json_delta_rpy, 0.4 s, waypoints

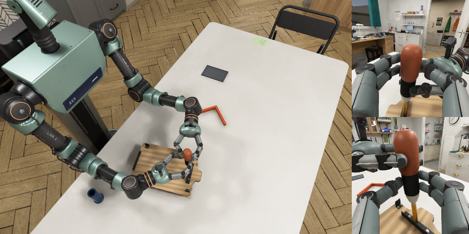R 641 -24 211, 55 84 0, 84 -55 1, 22, tips 0 -19 145, 12 19 146, -12 21 146. L 641 -17 253, 39 -92 1, -92 -39 0, 26, tips 0 22 144, 12 -21 146, -12 -22 146. Base. Camera 832 -345 1088, -32 46 -83, 86 51 -5

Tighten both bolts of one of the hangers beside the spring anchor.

{"right": {"position": {"x": -11.7, "y": -2.5, "z": -0.9}, "rotation": {"roll": 0.1, "pitch": 0.3, "yaw": 0.2}, "grip": 0.06, "thumb": {"thumb_x": 0.0, "thumb_y": 31.1, "thumb_z": -15.3}, "index": {"index_x": 0.0, "index_y": -24.7, "index_z": -11.4}, "middle": {"middle_x": 0.0, "middle_y": -28.6, "middle_z": -13.7}}, "left": {"position": {"x": -10.3, "y": -2.1, "z": 0.1}, "rotation": {"roll": -0.3, "pitch": 0.3, "yaw": -0.2}, "grip": 0.09, "thumb": {"thumb_x": 0.0, "thumb_y": -31.8, "thumb_z": -15.9}, "index": {"index_x": 0.0, "index_y": 23.6, "index_z": -9.4}, "middle": {"middle_x": 0.0, "middle_y": 26.1, "middle_z": -10.9}}}
